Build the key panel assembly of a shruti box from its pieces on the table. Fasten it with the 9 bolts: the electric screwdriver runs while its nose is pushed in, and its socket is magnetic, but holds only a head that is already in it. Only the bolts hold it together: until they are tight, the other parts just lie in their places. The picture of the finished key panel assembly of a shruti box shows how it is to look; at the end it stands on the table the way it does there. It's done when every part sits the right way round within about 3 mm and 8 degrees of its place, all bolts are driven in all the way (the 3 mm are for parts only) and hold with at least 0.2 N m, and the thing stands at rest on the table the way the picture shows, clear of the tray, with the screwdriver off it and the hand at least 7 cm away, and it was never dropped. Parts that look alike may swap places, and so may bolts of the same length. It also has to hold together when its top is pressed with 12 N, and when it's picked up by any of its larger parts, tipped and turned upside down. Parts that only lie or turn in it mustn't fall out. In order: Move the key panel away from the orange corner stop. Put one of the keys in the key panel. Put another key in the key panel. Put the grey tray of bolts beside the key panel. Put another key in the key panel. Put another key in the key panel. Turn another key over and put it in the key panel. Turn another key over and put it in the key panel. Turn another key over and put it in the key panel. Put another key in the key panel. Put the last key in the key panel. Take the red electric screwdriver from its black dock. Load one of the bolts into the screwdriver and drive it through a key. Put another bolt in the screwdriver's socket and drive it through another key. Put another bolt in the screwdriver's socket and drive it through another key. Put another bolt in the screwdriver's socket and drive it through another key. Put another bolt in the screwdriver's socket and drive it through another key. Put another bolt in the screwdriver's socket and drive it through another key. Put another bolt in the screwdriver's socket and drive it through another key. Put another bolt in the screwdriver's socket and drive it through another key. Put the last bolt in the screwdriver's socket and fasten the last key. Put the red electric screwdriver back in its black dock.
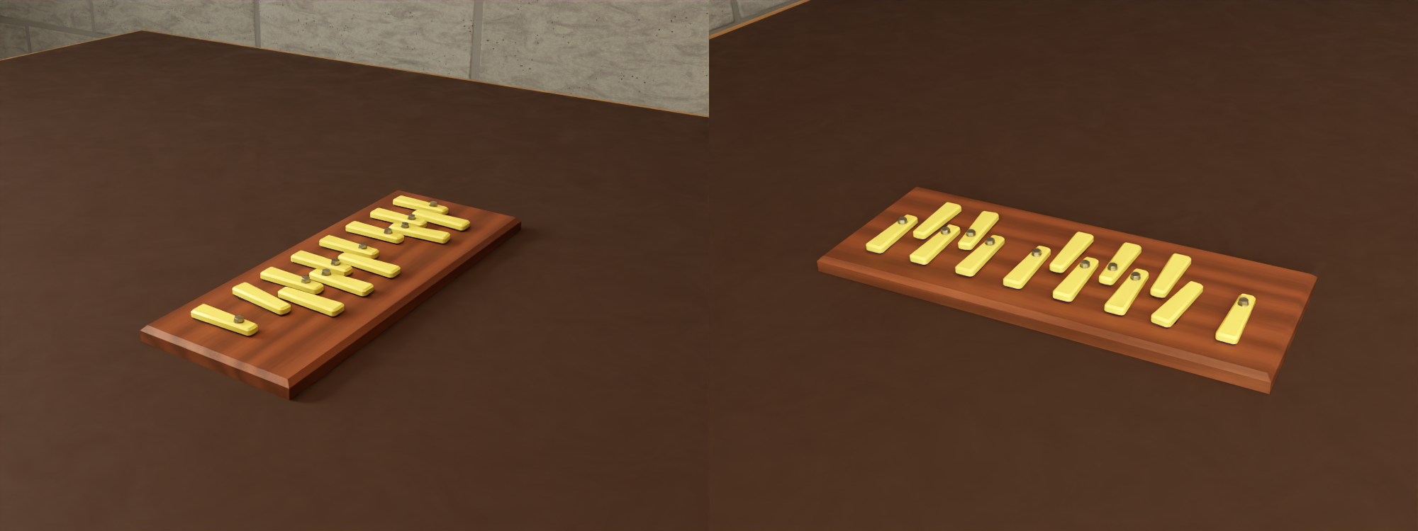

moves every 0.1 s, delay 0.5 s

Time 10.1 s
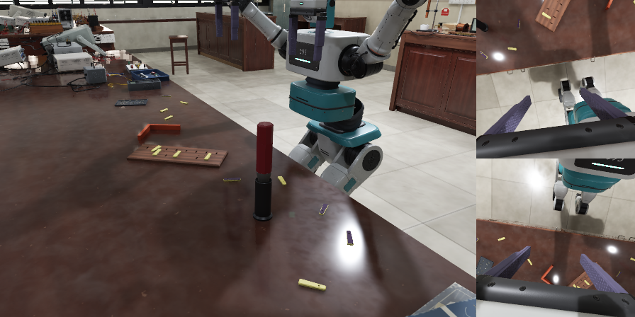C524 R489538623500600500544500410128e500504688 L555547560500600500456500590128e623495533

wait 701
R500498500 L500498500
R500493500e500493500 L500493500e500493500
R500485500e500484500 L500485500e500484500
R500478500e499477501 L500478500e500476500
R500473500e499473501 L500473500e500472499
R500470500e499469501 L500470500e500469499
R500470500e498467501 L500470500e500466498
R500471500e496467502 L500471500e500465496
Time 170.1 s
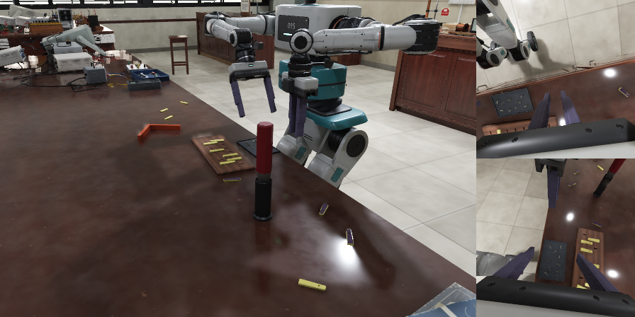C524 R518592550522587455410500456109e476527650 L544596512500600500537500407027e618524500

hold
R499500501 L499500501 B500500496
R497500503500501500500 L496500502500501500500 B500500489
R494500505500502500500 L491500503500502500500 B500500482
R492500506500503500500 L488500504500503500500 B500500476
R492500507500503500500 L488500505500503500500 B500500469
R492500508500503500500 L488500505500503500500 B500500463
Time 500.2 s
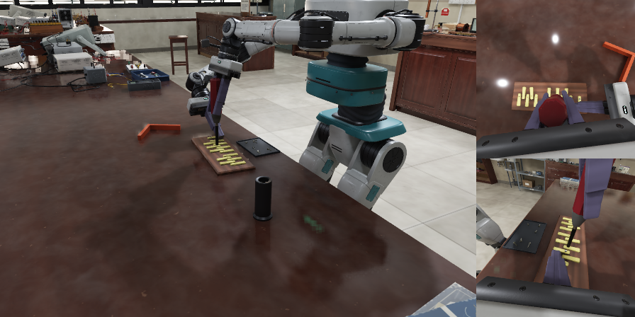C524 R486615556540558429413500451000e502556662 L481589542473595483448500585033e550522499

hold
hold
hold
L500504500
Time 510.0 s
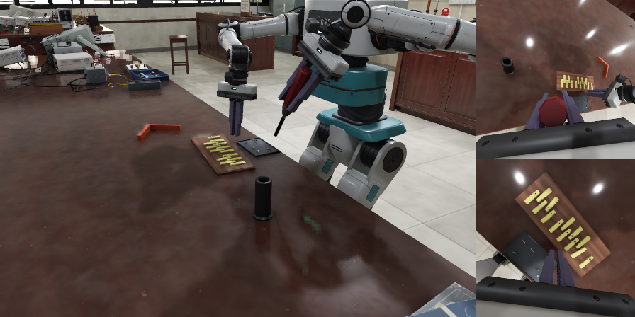C524 R498611550495599491414500551008e491533630 L533565483450584522455453576033e638524455

R509501497500531498500
R509501497500531499500
R509501496501531499500
R509501496500531499500
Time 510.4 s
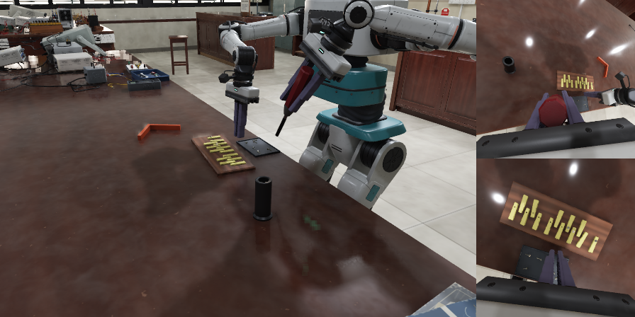C524 R502611548493600496447500585008e492534625 L533565483450584522455453575033e640524455

R509501497500531498500
R510501497500531498500
R510501496499531499500
R509501496499531499500
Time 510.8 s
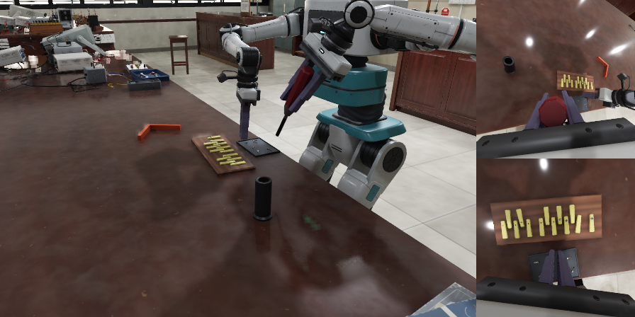C524 R506612547494600499491500600008e494537621 L534565483450584522455453575033e640524455

R509501496499531499500e502503496
R508501496499531499500
R508501496499530499500
R506502497499527499500
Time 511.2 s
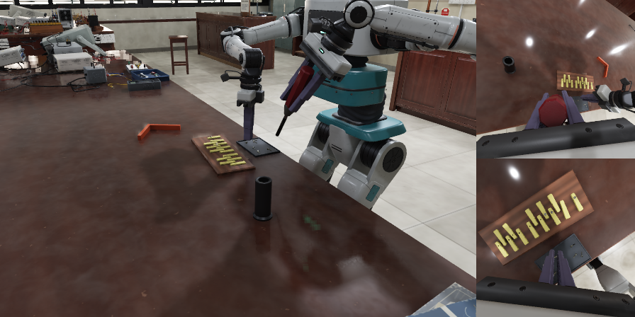C524 R510612545497600501537500593008e495539618 L534565483450584522455453575033e640524455

R505503497499521499500
R504507498500512499500
R503509499
R501506500
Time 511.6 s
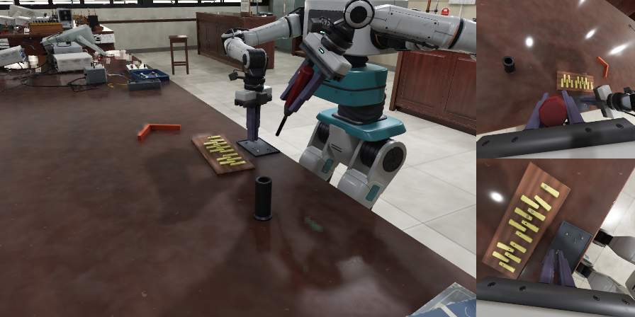C524 R513613543499600501575500566008e496541616 L534565483450584522455453575033e640523455

hold
hold
hold
hold
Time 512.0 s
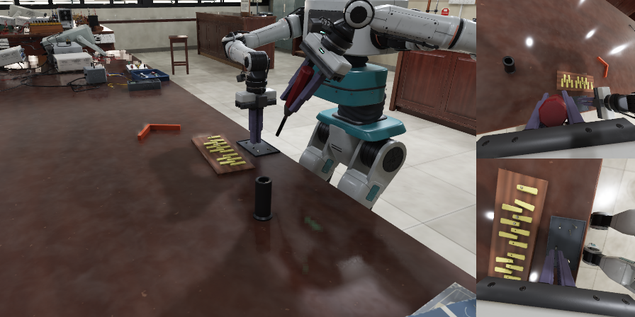C524 R515615542500600500590500544008e497544616 L534565483450584522455453575033e640523455

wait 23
R500503500500501500500
R500506500500502500500
R500508500500502500500
R500510500499502500500e502510502
R500510500
R500508500
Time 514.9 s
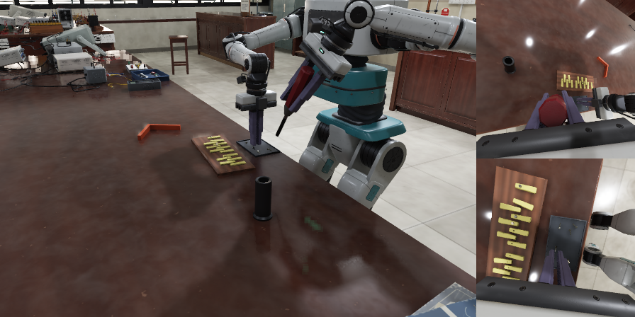C524 R515616542500600500590500545008e497544615 L534565483450584522455453575033e640523455

R500504500
hold
R500501500500500500492
hold
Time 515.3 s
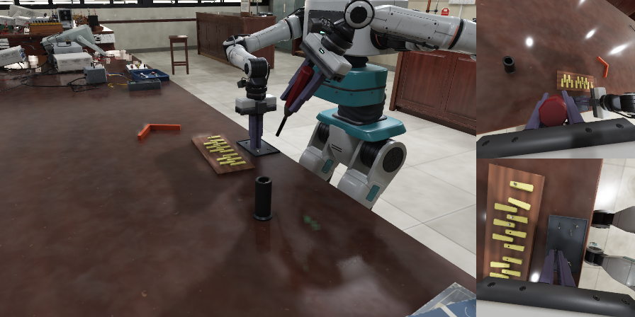C524 R515620542500600500591500542008e498547616 L534565483450584522455453575033e640524455

hold
hold
hold
R500501501
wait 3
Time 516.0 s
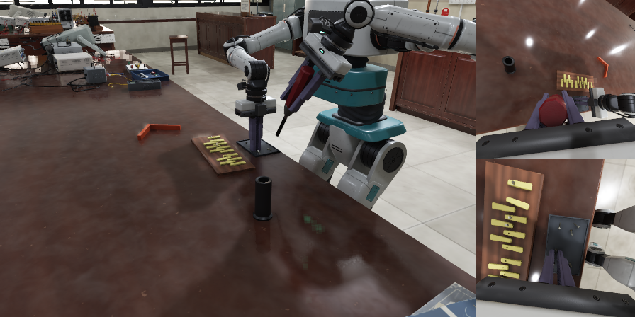C524 R515621542500600500591500542008e498548616 L534565483450584522455453575033e640524455

hold
hold
hold
hold
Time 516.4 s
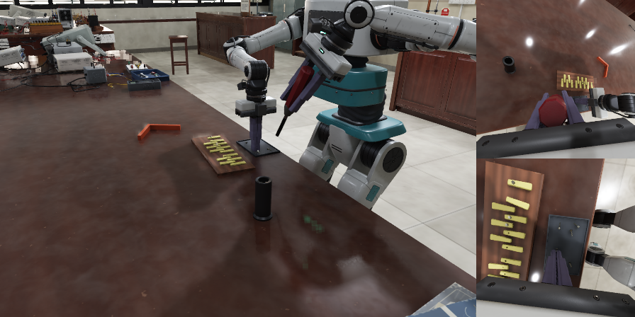C524 R515621542500600499591500542001e498548616 L534565483450584522455453575033e640524455

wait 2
R500497500
R500491500
R500485500500496500500
R500484502501491500500
R499489503501482501500
R500494503501474501500
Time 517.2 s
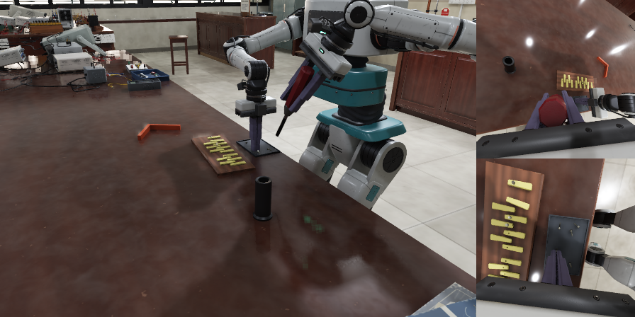C524 R515621542500600499591500542002e498548616 L534565483450584522455453575033e640524455

R500497503501470501500
R499497502501470501500
R499497501501470501500
R500497502501470501500
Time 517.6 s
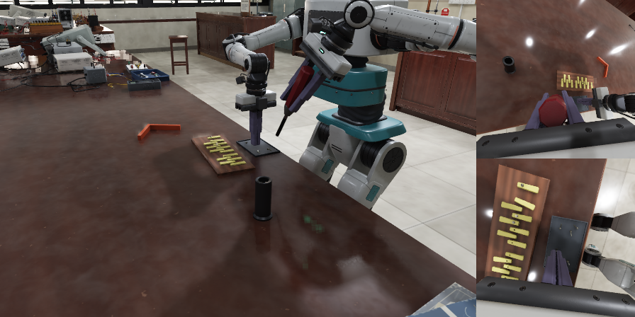C524 R515615542500600500586500551002e497546616 L534565483450584522455453575033e640524455

R499498503501470501500
R498498503500469502500
R499498502500469502500
R500498502500470501500
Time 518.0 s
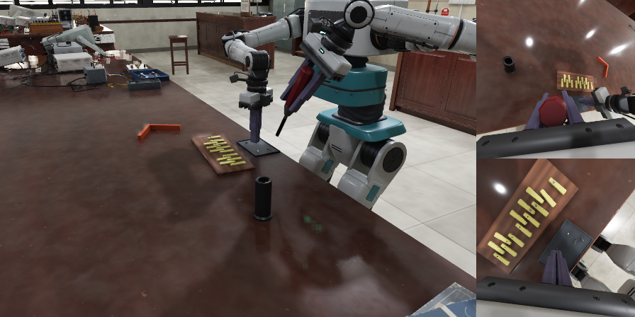C524 R515614543498600501561500579002e496543616 L534565483450584522455453575033e640524455

R500498501500470501500
R499497501500470501500
R499497501499470501500
R499498502499469501500
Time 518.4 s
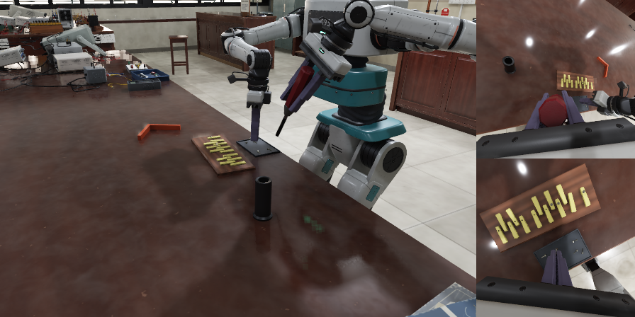C524 R515613544495600500513500599002e496540616 L534565483450584522455453575033e640524455

R499498502499469501500
R500498501499470501500
R500498501499470501500
R500498501499469501500
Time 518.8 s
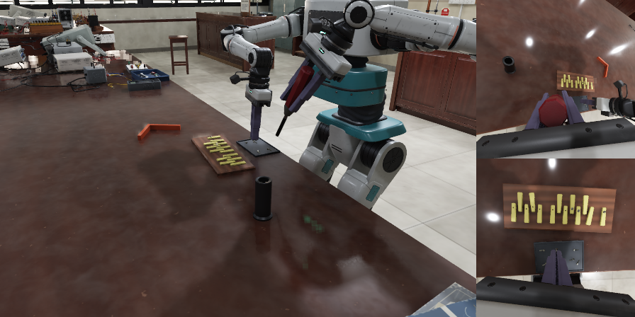C524 R514612545494600498468500595002e495538617 L534565483450584522455453575033e640524455

R500498502499469501500
R500498502499470501500
R499498502499470501500 L499499504
R500498502498469500500 L499499510
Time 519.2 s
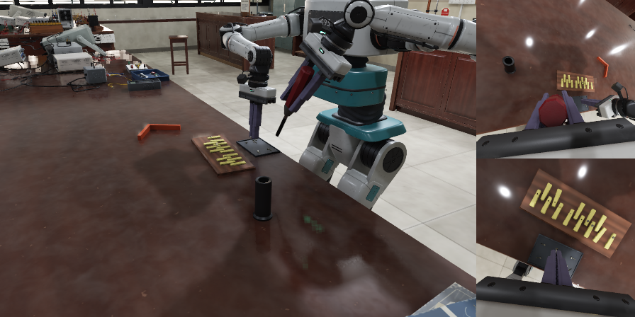C524 R514611545494600494429500570002e494536620 L534565483450584522455453575033e640524455

R500499503498469499500 L497500521
R501499502498470500500 L495501531
R500498502495473500500 L492502539
R500498502491476498500 L490502544e471498496
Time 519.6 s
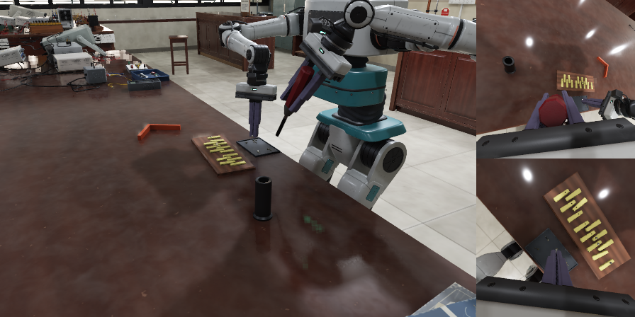C524 R514610546496599490405499531002e493534623 L534565483450584522455453575033e640524455

R500498502483482495500 L489502547
R501497501476487491500 L489501548
R501497501473490489500 L491502548
R500496502473491488500 L492503546e457498504
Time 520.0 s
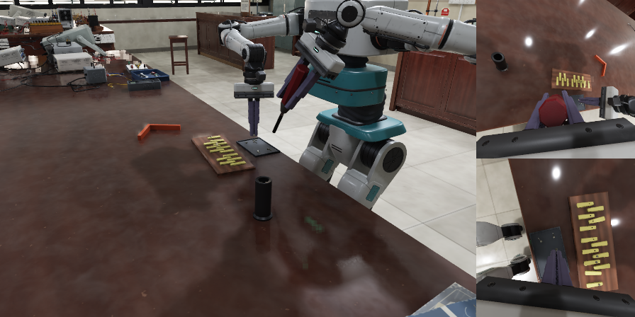C524 R514610547502599486401500486002e492534627 L532566493450584522454453575033e636524454

R500496503475492488500 L493504539
R499496504478493489500 L493505532
R500497503483494492500 L494508523501500500500
R500498502489496495500 L494511516
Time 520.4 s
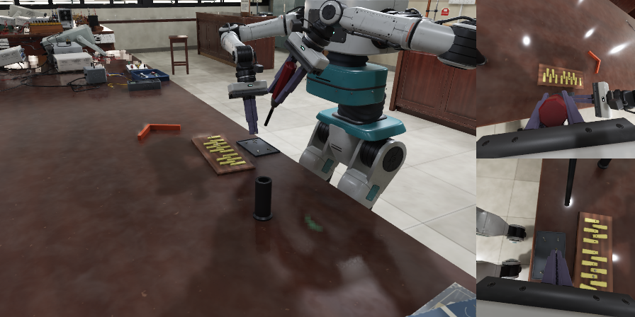C524 R514609548517591461408500461002e492537644 L527567514450584522454453575033e621524453

R500499500495498497500 L496512510
R500499500 L497510506
L498505503
L500501501
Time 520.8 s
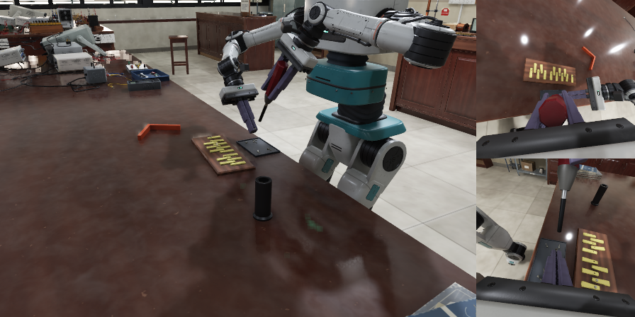C524 R514607549536568436413500451002e499547664 L523570530450584522454453575033e603524455

hold
hold
hold
hold
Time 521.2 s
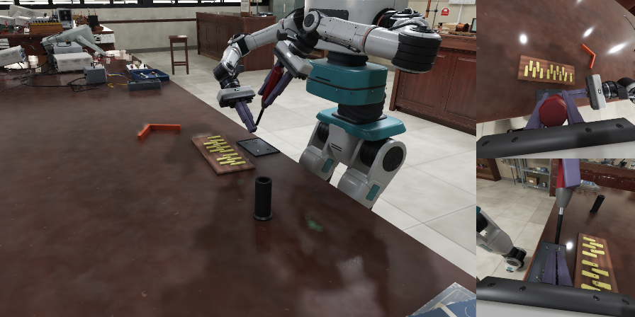C524 R514606549540562433414500449002e501550667 L521575534450583523454452575033e597527457

hold
hold
hold
hold
L500499500
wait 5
L499500501
L498502502
L498503502
L499502502
L500501502
